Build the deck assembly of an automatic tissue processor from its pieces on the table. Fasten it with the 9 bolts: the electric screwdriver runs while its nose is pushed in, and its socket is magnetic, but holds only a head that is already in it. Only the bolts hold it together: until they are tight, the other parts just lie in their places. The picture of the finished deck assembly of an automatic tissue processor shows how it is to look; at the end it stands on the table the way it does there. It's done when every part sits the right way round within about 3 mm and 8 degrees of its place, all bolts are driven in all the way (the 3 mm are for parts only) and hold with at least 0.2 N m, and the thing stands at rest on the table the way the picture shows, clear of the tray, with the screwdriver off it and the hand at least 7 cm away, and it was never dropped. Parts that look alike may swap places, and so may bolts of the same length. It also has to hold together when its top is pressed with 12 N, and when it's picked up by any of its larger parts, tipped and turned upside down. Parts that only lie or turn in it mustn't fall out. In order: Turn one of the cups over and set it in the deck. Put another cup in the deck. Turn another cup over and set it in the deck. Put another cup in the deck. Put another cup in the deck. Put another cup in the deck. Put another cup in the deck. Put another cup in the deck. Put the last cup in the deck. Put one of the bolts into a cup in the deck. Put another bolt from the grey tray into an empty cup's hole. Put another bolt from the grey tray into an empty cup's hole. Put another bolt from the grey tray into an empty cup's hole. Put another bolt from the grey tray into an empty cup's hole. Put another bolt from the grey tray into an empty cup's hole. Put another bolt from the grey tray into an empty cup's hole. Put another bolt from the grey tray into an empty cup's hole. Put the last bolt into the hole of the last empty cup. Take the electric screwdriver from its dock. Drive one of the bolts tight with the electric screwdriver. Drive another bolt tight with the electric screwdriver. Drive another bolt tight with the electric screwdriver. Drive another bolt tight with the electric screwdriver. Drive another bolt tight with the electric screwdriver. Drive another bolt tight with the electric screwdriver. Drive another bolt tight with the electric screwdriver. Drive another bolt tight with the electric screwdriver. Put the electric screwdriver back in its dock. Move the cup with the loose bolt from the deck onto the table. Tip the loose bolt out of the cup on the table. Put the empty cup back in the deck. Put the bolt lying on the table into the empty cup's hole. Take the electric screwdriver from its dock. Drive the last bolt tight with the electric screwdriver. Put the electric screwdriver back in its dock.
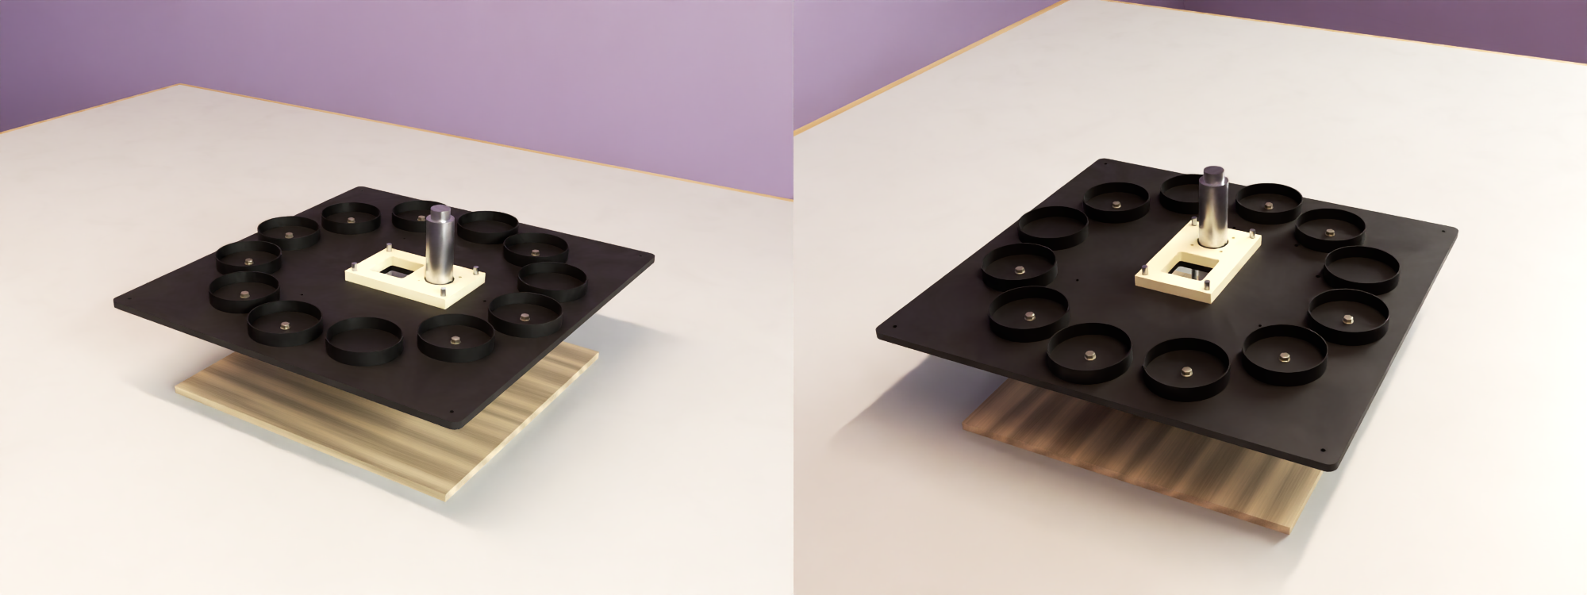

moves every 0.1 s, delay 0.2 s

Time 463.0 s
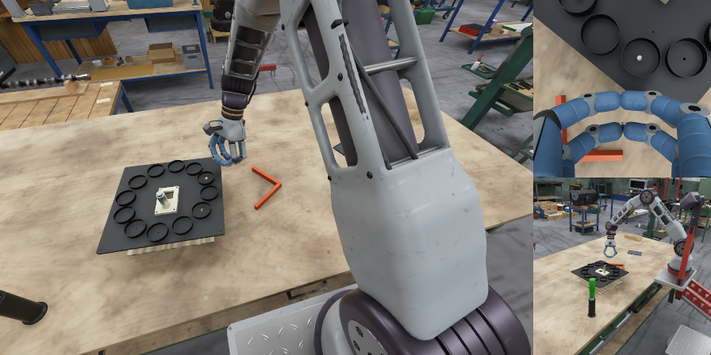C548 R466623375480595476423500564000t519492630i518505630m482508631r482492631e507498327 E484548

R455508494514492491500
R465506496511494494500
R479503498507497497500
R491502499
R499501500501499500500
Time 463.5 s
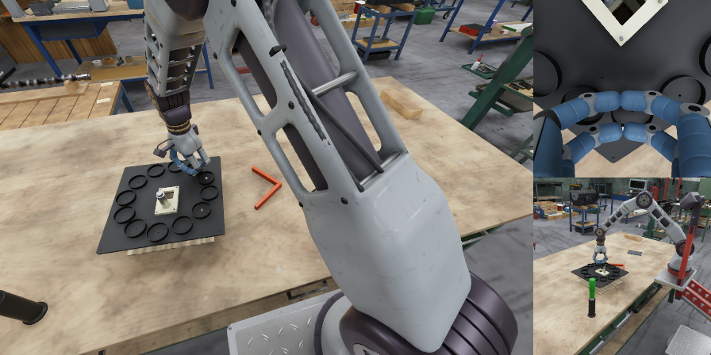C548 R441627373500600500414500551000t519492630i518505630m482508631r482492631e488502319 E484548

hold
R500499500500500500500
hold
R500500500
hold
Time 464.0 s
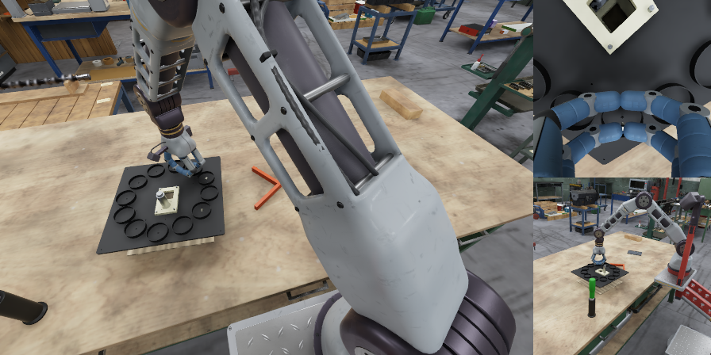C548 R439627373501600503413500550000t519492630i518505630m482508631r482492631e486502318 E484548

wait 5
R500501500
R501504500499500500500
R501506500498500501500
R501506500
R500504500
hold
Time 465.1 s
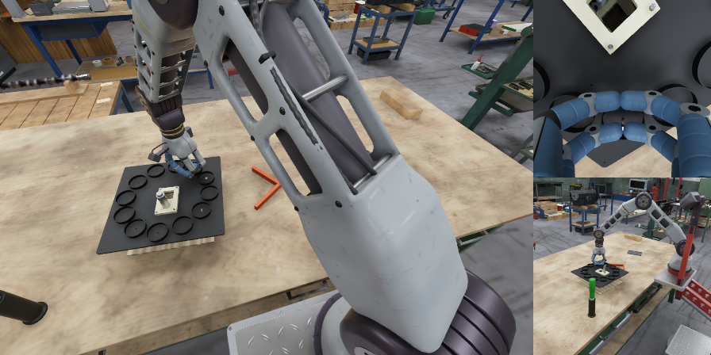C548 R439629373501600501414500550000t519492630i518505630m482508631r482492631e486503319 E484548

hold
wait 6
R500501500
hold
R500501500
R500501500
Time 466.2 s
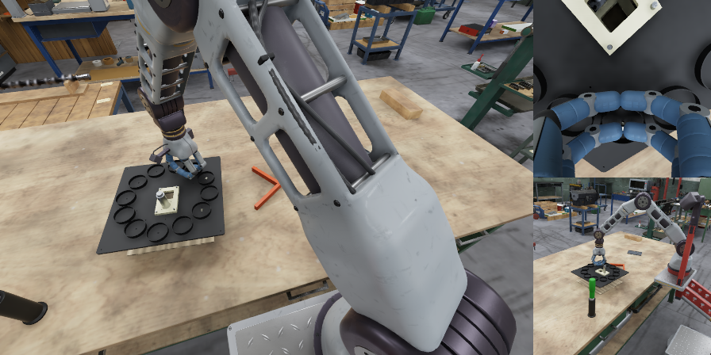C548 R439630373500600501413500550000t519492630i518505630m482508631r482492631e486504320 E484548

hold
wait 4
R500501501
hold
hold
hold
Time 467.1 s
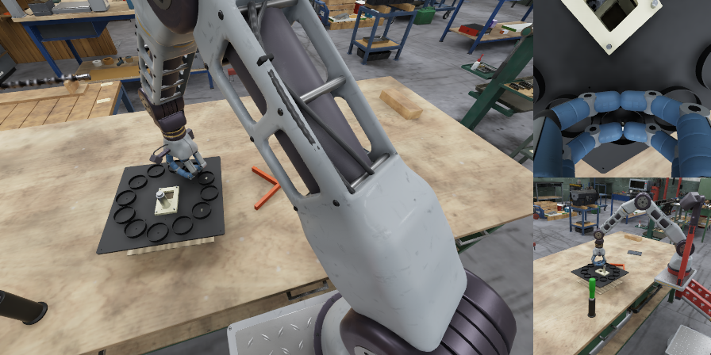C548 R439631373500600501413500550000t519492630i518505630m482508631r482492631e485504320 E484548

hold
hold
R500501500
hold
hold
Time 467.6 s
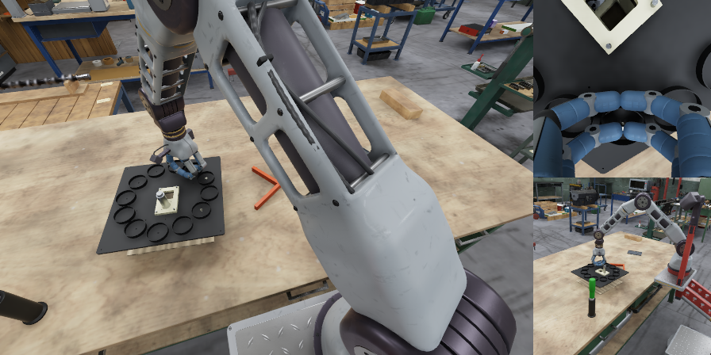C548 R439631373500600501413500550000t519492630i518505630m482508631r482492631e485504320 E484548

hold
hold
hold
R500501499
R499501499
